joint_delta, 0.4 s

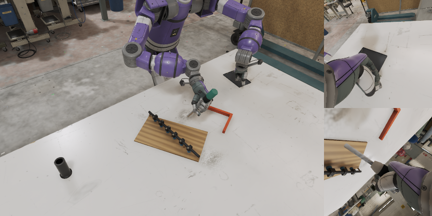R joints 93 50 -76 101 4 -70 -23, 661 -313 926, 57 -81 -12, 69 56 -46, 0, tips 35 64 103, 20 38 68, 6 37 67, -9 35 61. L joints 113 26 -103 84 83 -95 -155, 527 150 792, 34 -3 -94, 73 -62 29, 0, tips 18 -41 106, 19 -53 108, 7 -45 63, -10 -43 56. Torso joints 372. Base. Camera 1149 -800 1596, -61 39 -69, 53 85 1

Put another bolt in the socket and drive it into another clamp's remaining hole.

R539456510448705582426500t499501499i501509489m499508493r499509492 L511505476603399540522500t500496498i501505497m500500500r500501501 T499 B500500500
